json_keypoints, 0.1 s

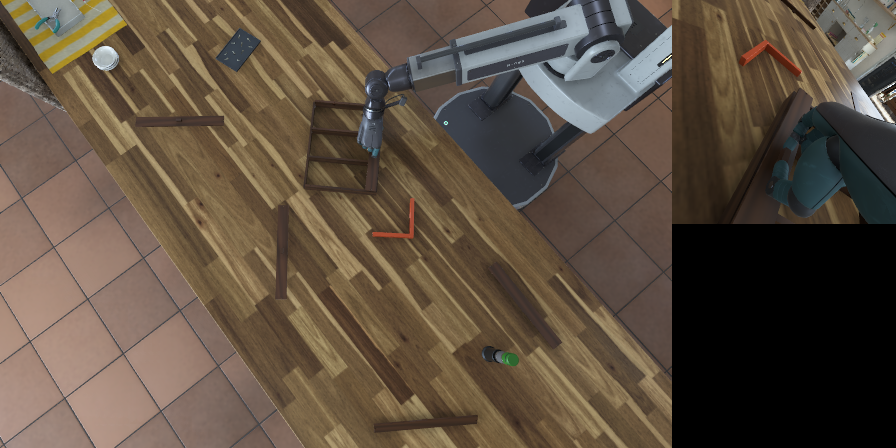R 598 -192 49, -2 0 -100, 71 71 -2, 0, tips 18 33 104, 19 62 104, 7 32 70, -8 29 64, -17 31 56. Base. Camera 1022 181 1434, -11 -17 -98, -79 62 -2
{"arm": {"points": [600.6, -191.5, 168.7, 591.1, -199.1, 48.9, 605.2, -184.9, 48.5], "thumb": [18.3, 33.2, 104.1], "index": [18.8, 61.7, 104.3], "middle": [6.8, 32.4, 69.9], "ring": [-7.7, 28.8, 64.3], "little": [-16.9, 31.0, 56.4]}, "base": [0.0, 0.0, 0.000]}

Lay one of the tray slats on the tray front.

{"arm": {"points": [599.9, -191.5, 167.8, 590.6, -199.1, 48.0, 604.6, -184.8, 47.7], "thumb": [18.4, 36.3, 102.0], "index": [19.7, 56.8, 101.7], "middle": [6.8, 32.9, 70.3], "ring": [-7.9, 29.0, 63.3], "little": [-16.5, 31.1, 57.0]}}
